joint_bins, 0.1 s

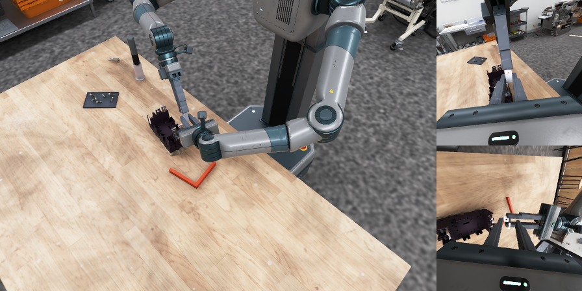R joints 65 36 -71 112 -108 59 -89, 607 -2 205, 22 62 -75, 25 71 66, 36. L joints 70 32 -86 74 142 -65 90, 616 22 178, -30 -85 -43, -94 34 0, 17. Torso joints 741. Base. Camera 1073 666 1083, -41 -42 -81, -72 69 0

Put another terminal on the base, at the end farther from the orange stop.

128 128 128 128 128 128 128 0 128 128 128 128 128 128 128 17 128 128 128 128
